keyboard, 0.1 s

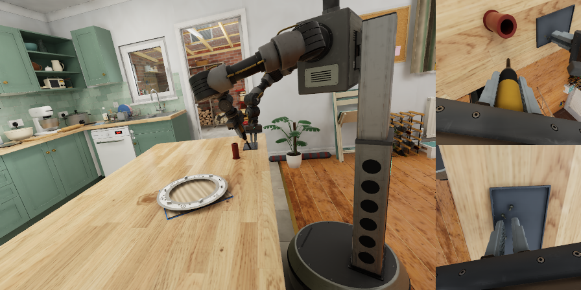R 181 410 1358, -7 100 -1, -100 -7 -1, 13. L 96 282 1140, 33 90 29, 56 -43 70, 30. Base. Camera 440, -4 28 96, 99 15 0

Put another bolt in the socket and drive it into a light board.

R> d1 i1 q2 l1 x4 L> a7 r1 s22 k1 j1 x29
